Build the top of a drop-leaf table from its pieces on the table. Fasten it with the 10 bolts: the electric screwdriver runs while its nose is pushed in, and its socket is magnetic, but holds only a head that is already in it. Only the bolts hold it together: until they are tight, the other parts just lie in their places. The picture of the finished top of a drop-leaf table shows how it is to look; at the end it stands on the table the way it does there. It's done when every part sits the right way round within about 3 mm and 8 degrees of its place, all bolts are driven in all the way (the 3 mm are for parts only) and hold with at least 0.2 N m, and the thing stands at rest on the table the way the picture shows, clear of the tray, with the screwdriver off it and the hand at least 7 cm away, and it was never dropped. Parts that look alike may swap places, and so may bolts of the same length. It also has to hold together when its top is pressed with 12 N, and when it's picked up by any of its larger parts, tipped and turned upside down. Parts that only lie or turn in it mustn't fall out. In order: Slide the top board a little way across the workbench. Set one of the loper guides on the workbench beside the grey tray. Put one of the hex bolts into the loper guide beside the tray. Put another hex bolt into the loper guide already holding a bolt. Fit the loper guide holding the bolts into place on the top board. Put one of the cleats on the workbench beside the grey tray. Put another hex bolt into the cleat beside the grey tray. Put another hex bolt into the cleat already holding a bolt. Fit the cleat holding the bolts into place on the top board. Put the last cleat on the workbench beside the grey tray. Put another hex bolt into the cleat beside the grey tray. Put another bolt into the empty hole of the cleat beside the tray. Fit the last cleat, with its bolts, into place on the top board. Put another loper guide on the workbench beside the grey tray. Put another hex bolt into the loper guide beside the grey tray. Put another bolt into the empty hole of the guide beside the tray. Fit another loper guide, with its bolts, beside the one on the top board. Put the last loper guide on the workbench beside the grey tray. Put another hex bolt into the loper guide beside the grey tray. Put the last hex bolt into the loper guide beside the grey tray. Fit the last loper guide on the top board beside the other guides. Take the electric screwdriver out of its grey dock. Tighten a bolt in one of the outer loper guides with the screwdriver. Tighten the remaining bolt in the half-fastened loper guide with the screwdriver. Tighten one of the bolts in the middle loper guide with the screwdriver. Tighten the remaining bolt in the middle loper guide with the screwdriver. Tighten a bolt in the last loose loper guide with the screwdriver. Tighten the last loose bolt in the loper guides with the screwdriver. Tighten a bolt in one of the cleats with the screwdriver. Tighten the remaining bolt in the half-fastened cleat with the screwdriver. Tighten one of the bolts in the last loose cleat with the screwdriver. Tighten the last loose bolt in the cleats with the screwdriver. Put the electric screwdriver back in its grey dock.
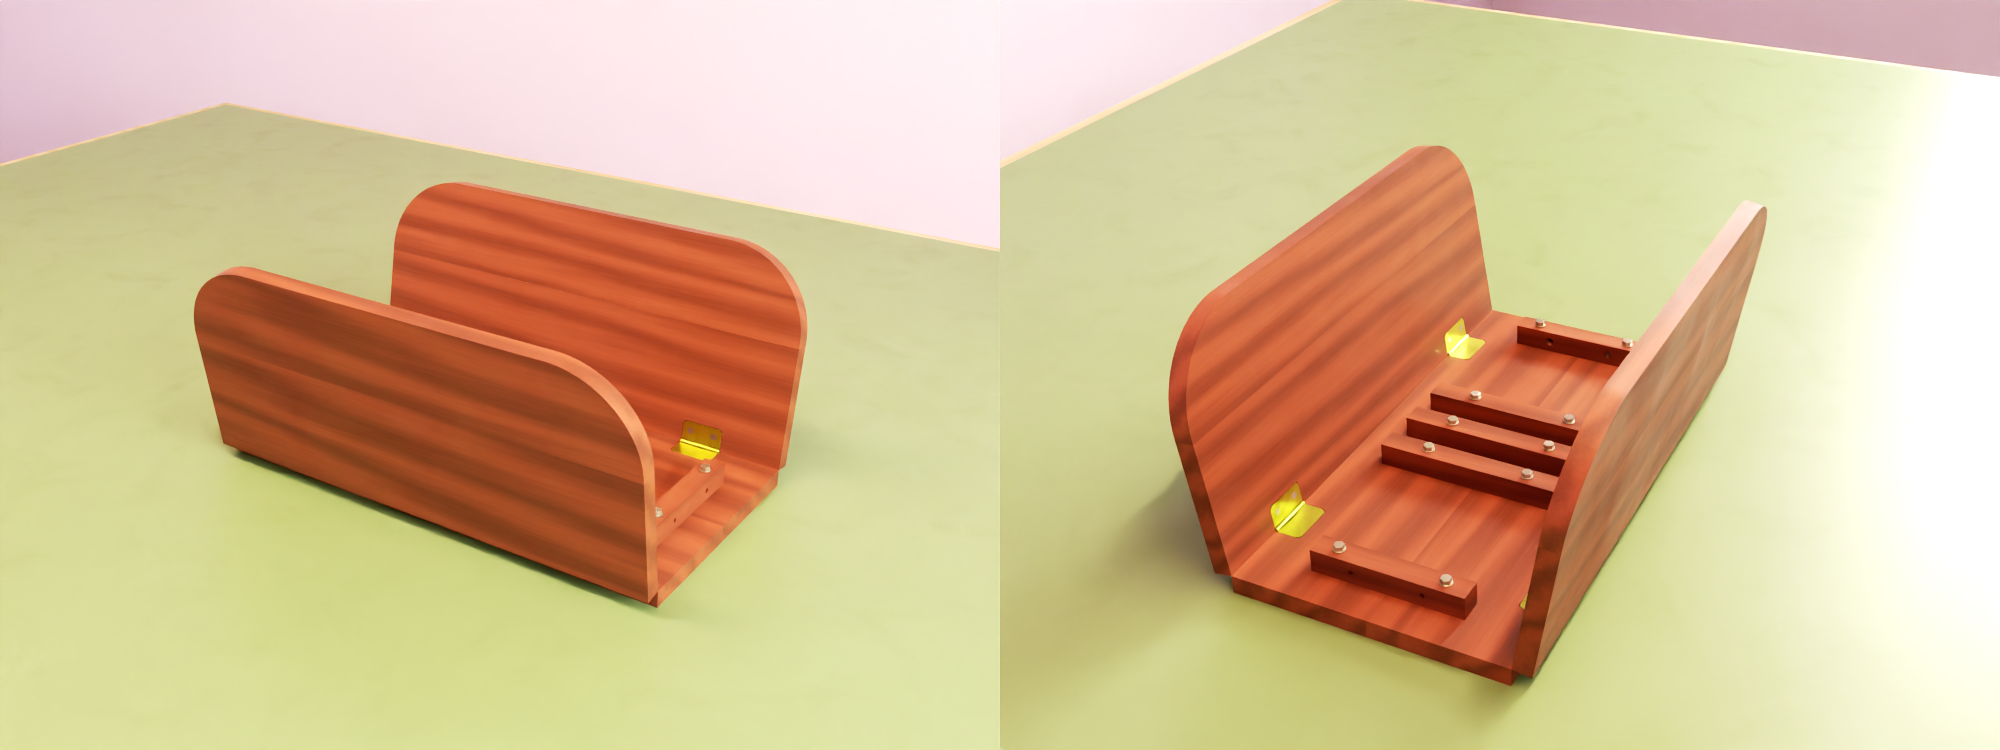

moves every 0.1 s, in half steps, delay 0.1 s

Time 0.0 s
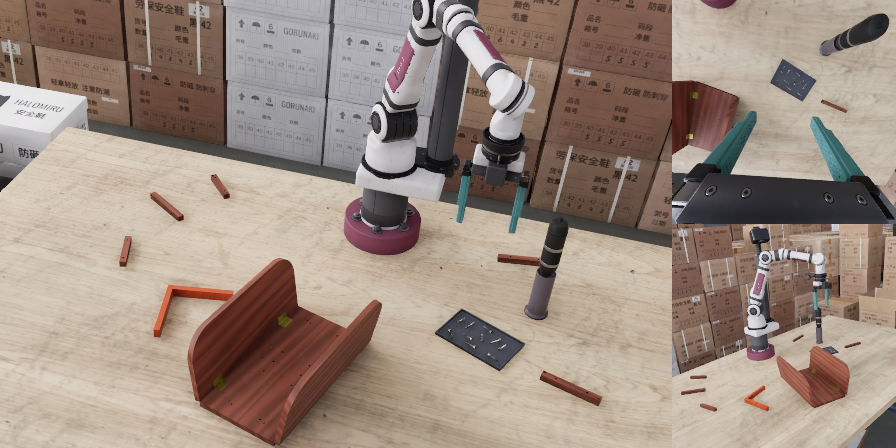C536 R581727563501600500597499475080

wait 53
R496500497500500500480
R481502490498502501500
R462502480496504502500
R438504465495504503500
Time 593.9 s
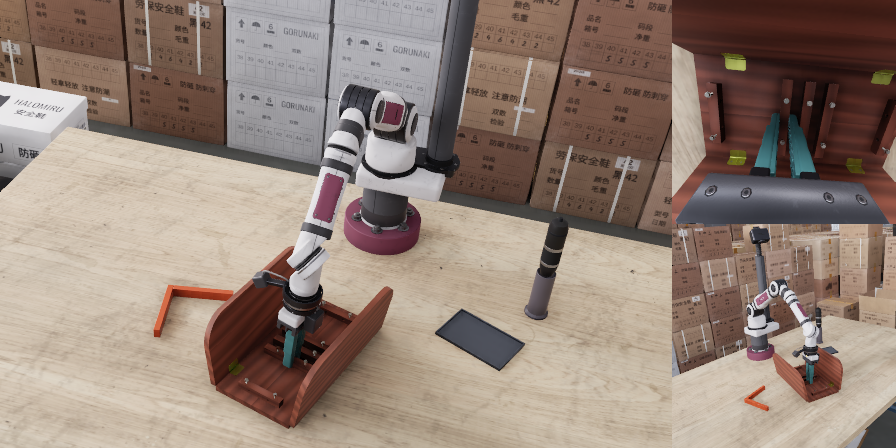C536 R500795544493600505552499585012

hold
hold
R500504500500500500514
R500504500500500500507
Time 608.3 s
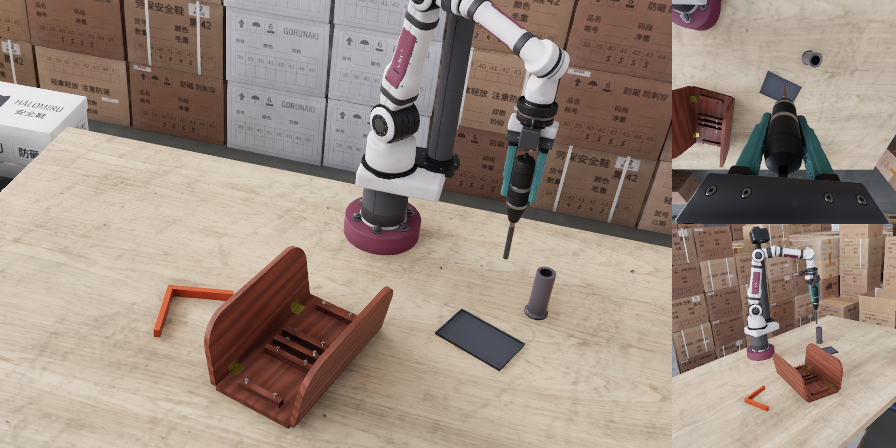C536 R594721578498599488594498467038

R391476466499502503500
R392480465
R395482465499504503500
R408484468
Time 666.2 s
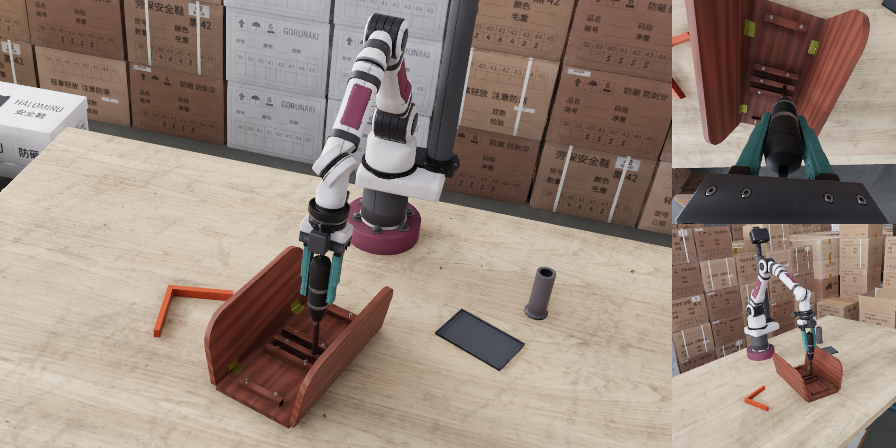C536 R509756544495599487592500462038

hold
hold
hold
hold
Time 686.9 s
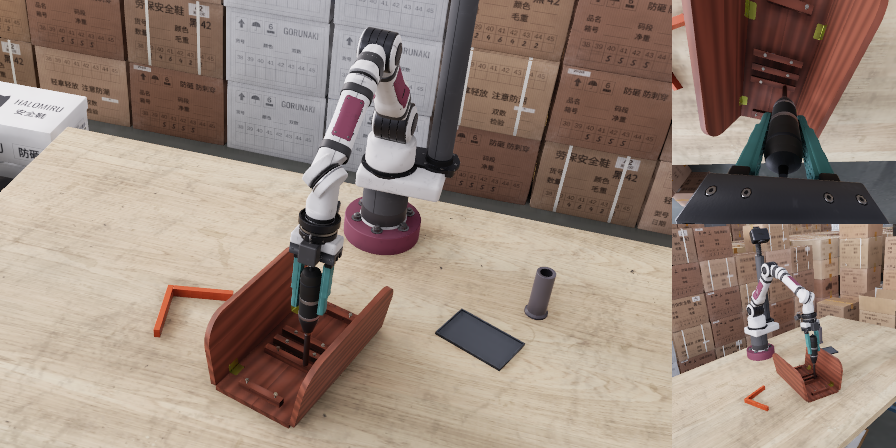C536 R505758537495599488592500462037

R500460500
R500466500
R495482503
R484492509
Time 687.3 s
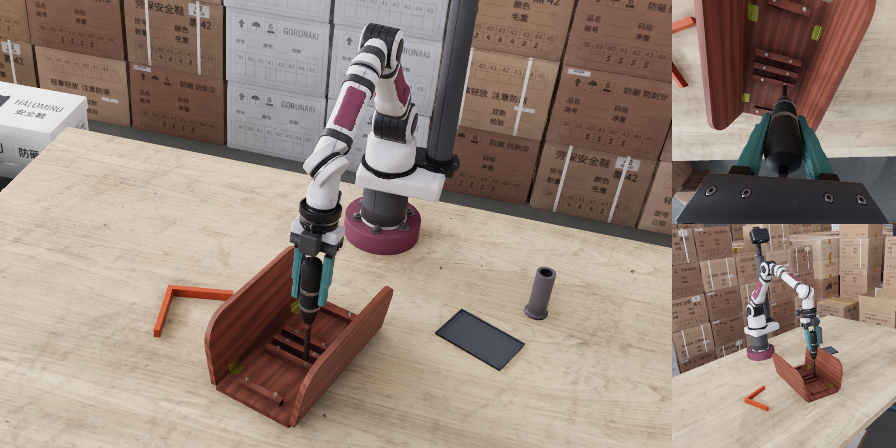C536 R505752537495599488592500462037

R475494516
R466496521
R460498524
R461500525
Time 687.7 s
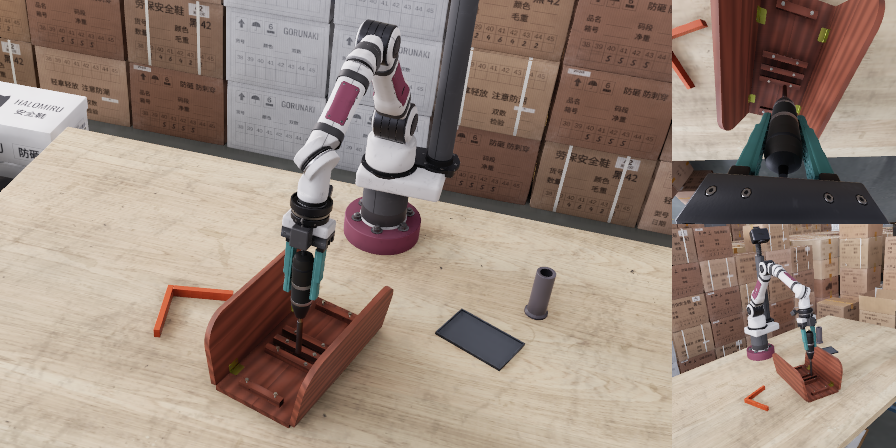C536 R500751540495599487592500462037

R464502522
R473504517503500501500
R483506511
R491504505
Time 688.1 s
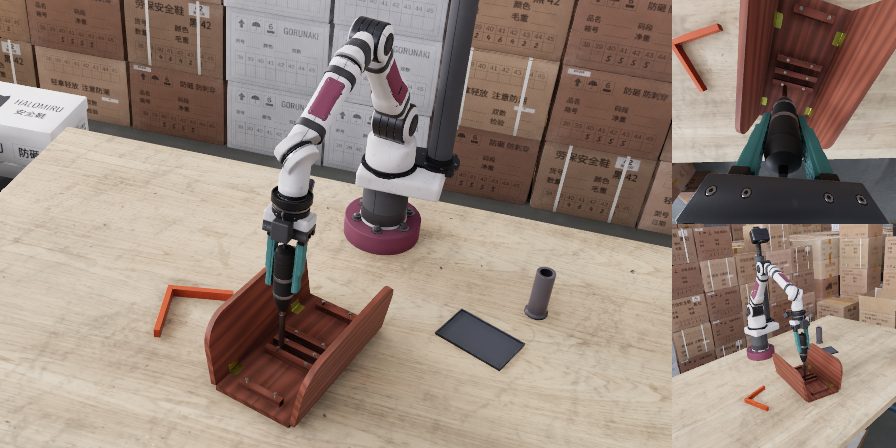C536 R493752545495599488592500462037

R498502501
R500500500
hold
R500500500
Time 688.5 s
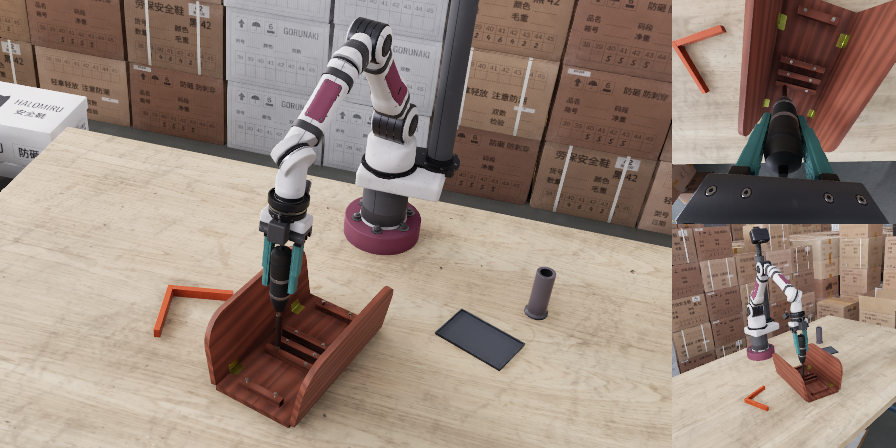C536 R492753545495599488592500462037

hold
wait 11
R500500500
R500504500
R500506500
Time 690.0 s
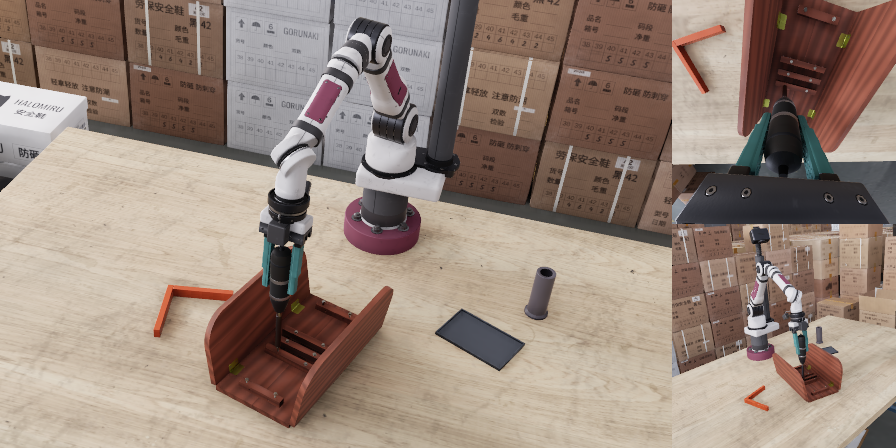C536 R492754545495599488592500462037

R501506502
R501506502
R500506500
R500504500500500500500
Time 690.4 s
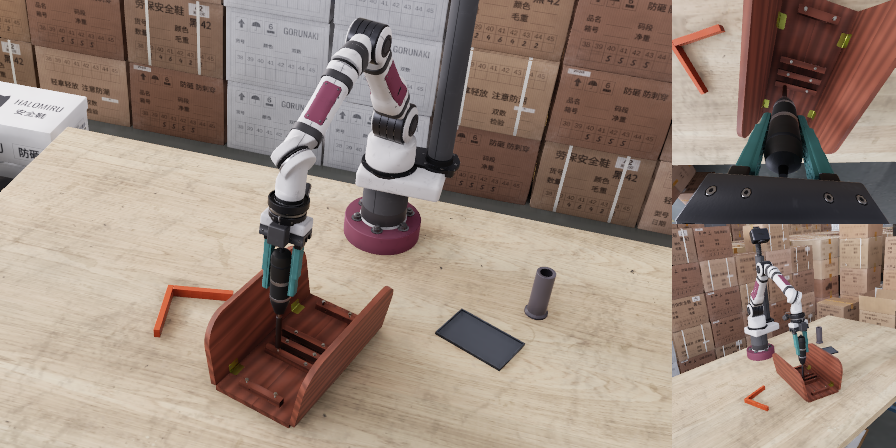C536 R492755545495599488592500462037

hold
hold
hold
hold
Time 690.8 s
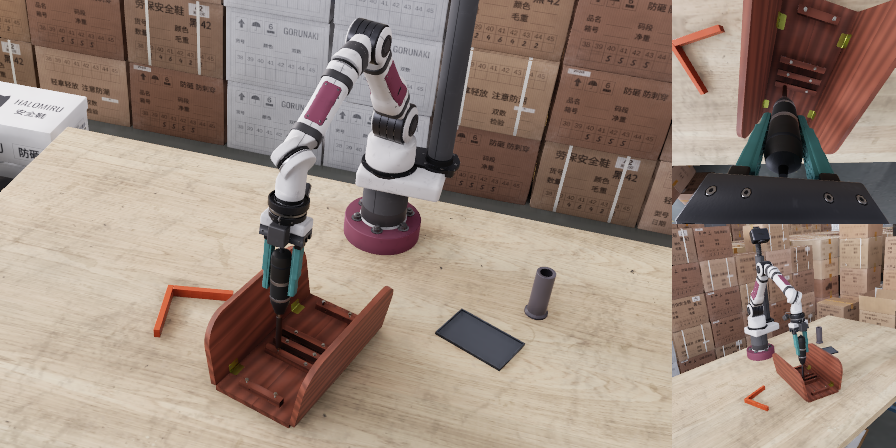C536 R492755545495599488592500462037

R500504500
hold
hold
R500502500
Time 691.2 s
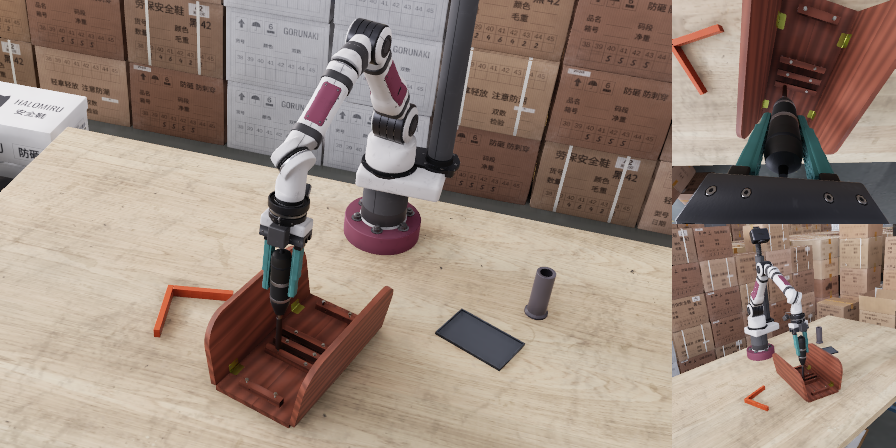C536 R492755545495599488592500462037

R500504500
hold
hold
hold
R500504500
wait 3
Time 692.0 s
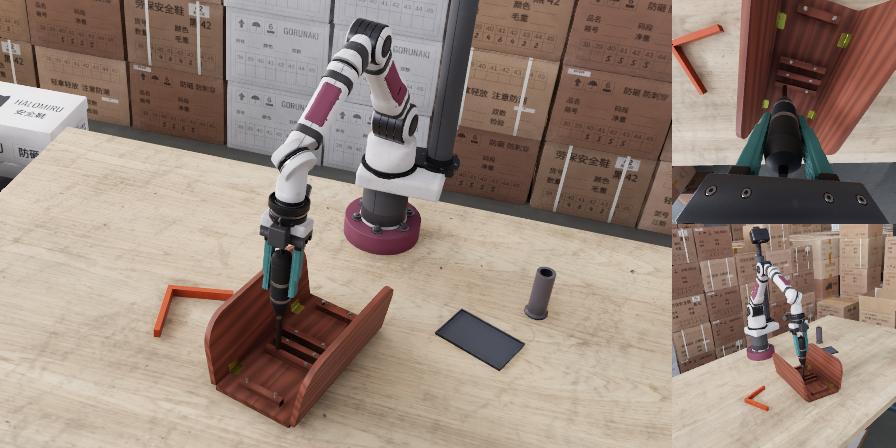C536 R492755545495599488592500462037

hold
hold
R500504500
hold
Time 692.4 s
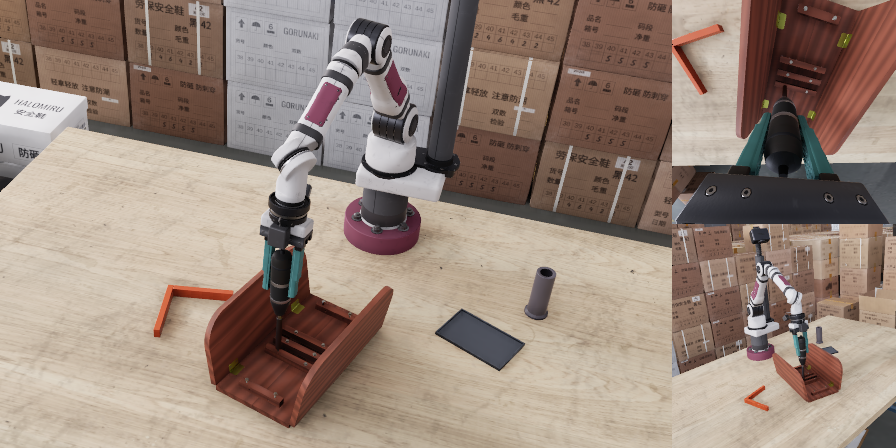C536 R492755545495599488592500462037

hold
hold
R500504500
hold
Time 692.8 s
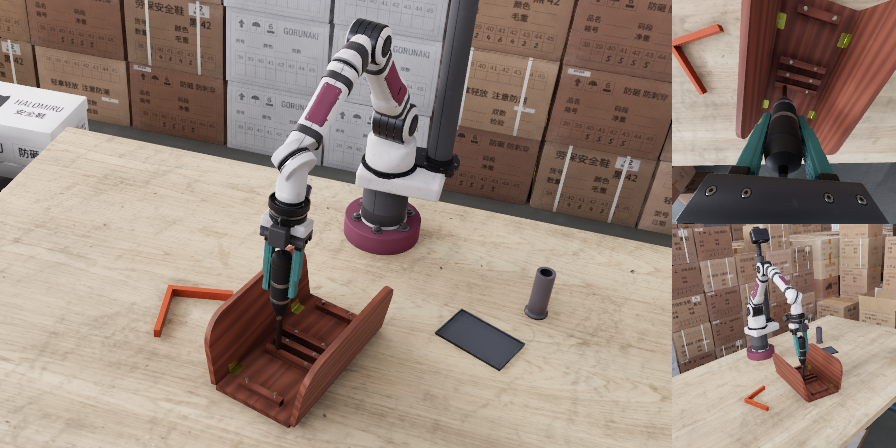C536 R492756545495599488592500462037

hold
hold
R500504500
hold
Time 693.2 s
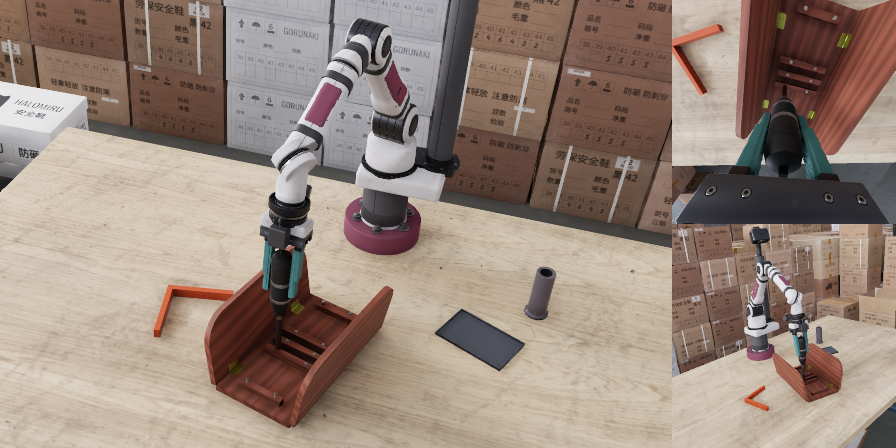C536 R492756545495599488592500462037

hold
hold
R500504500
hold
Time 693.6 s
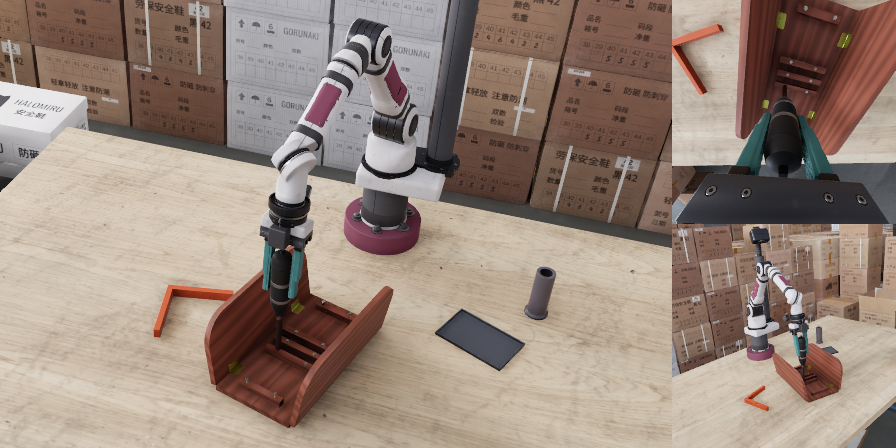C536 R492756545495599488592500462037

hold
R500504500
hold
hold
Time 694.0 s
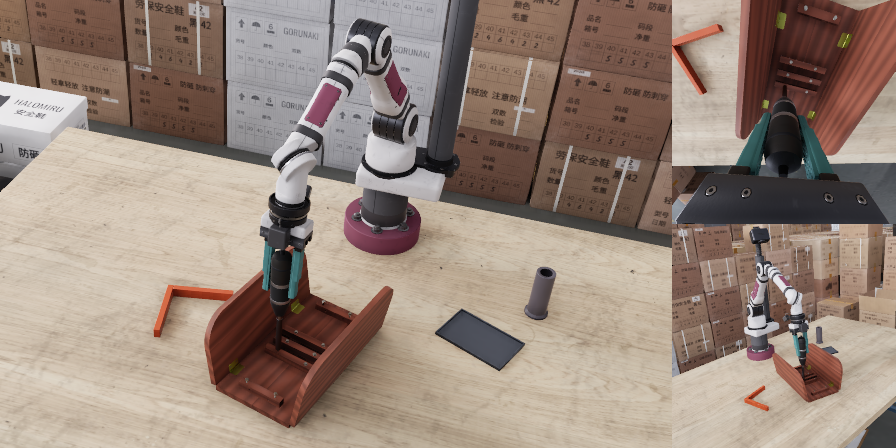C536 R492756545495599488592500462037

R500504500
hold
hold
R500504500
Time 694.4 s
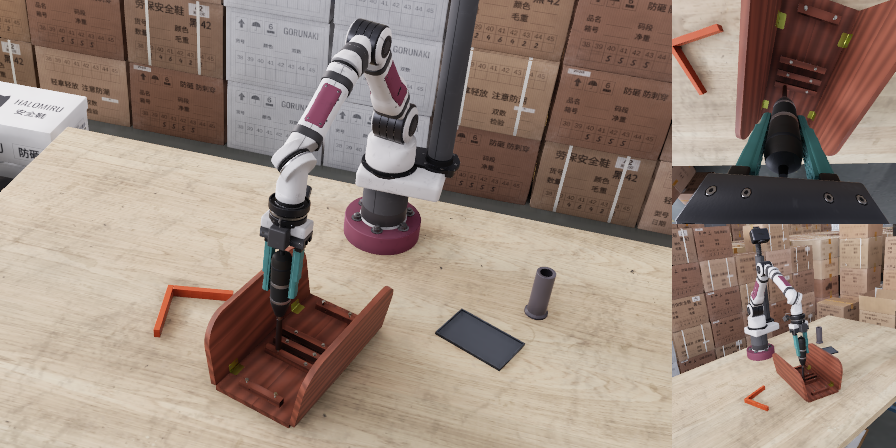C536 R492756545495599488592500462037

hold
hold
hold
hold
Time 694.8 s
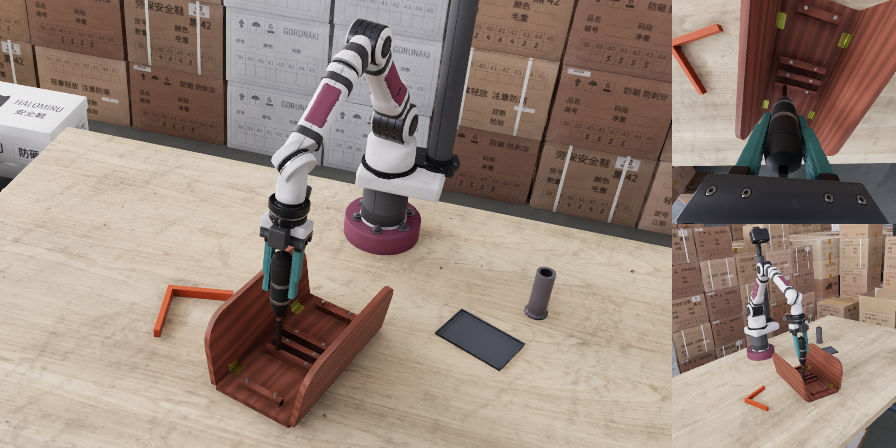C536 R492756545495599488592500462037

hold
hold
hold
hold
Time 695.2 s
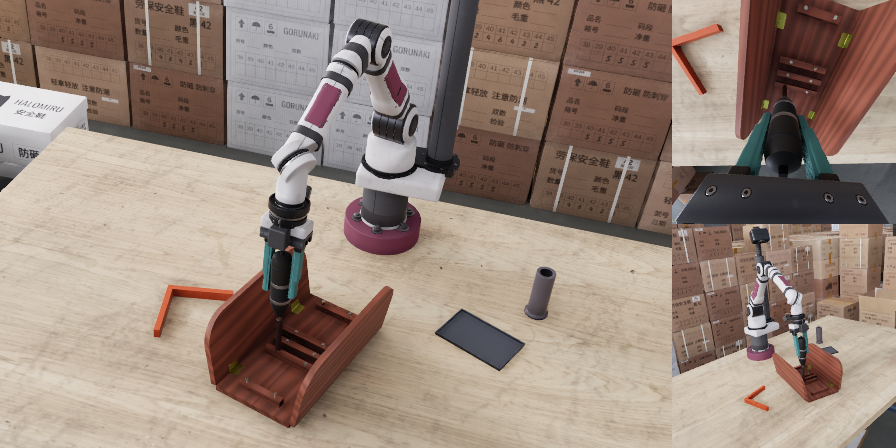C536 R492756545495599488592500462037

R500504500
hold
R499504498
hold
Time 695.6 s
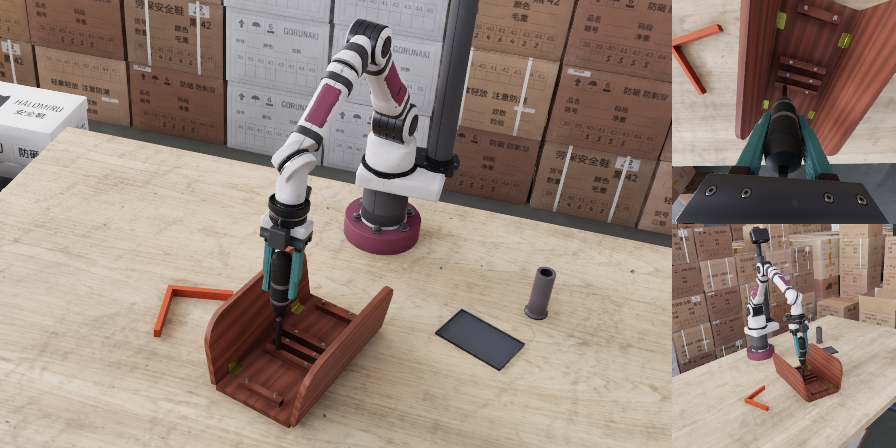C536 R492756545495599488592500462037

hold
R502506499
R503504501
hold
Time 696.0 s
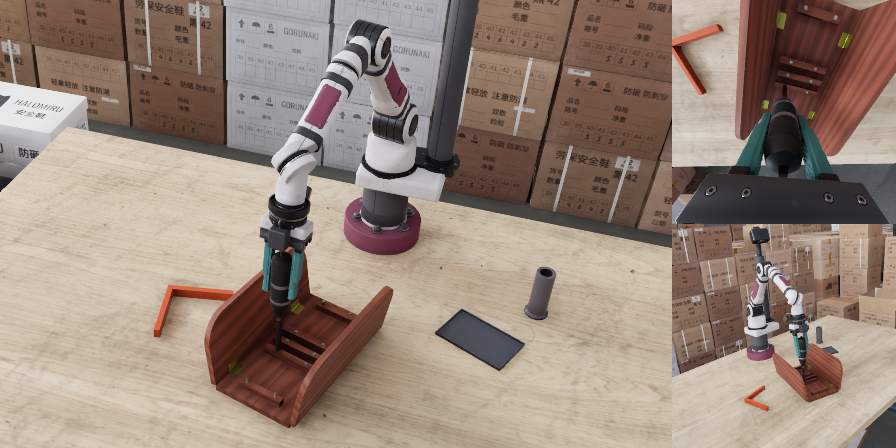C536 R492756545495599488592501462037

R499504503
R497504504
hold
R498504501
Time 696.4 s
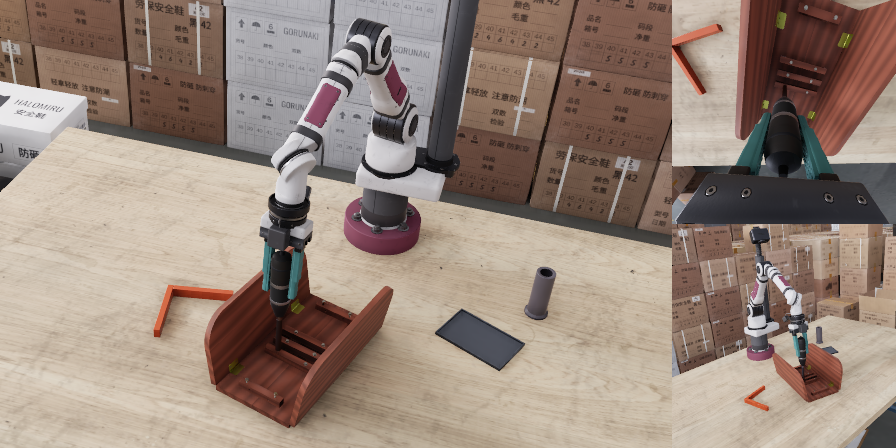C536 R492756545495599487592500462037

R497504499
hold
R499504498
R501504497
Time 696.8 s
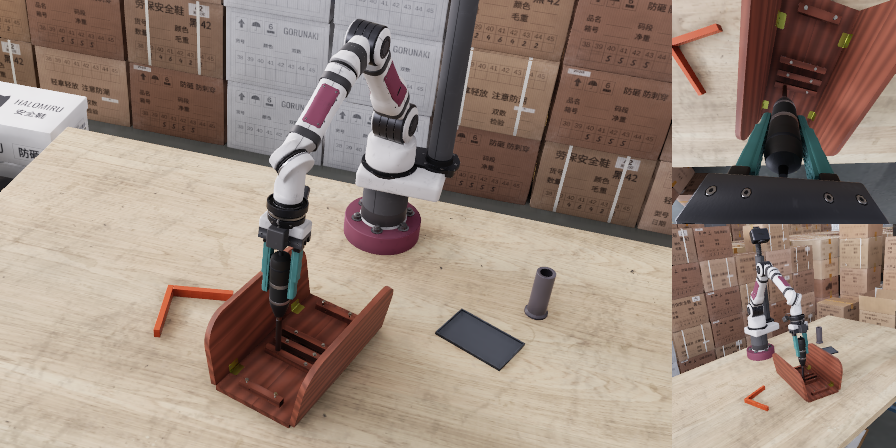C536 R492756545496599488592499462037

R503502496
R502502499
R503504501
R501504502
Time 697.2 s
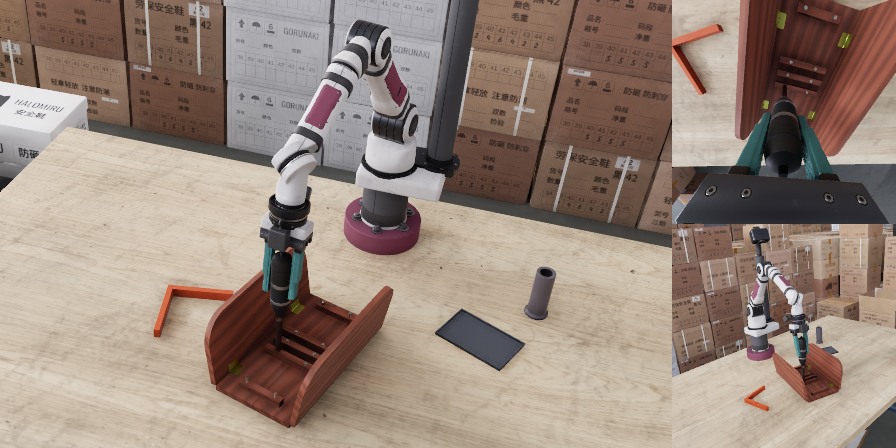C536 R492756545495599488592500462037

R499504503
hold
hold
R498504501
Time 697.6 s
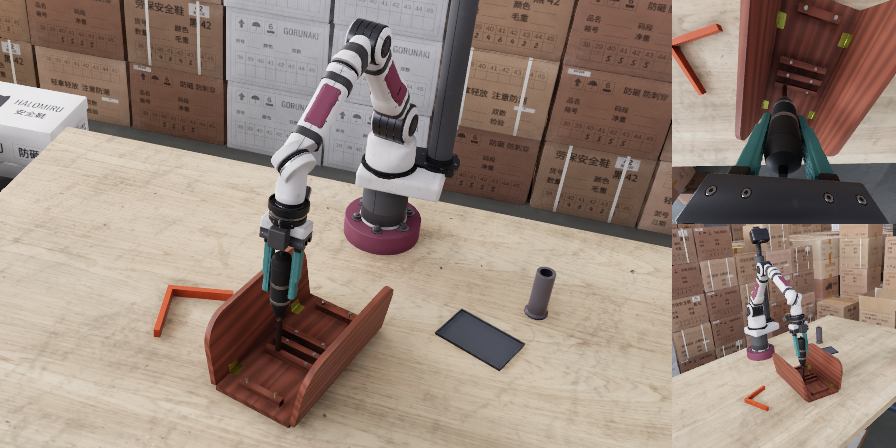C536 R492757545495599488592500462037

R497504499
hold
hold
R500504500
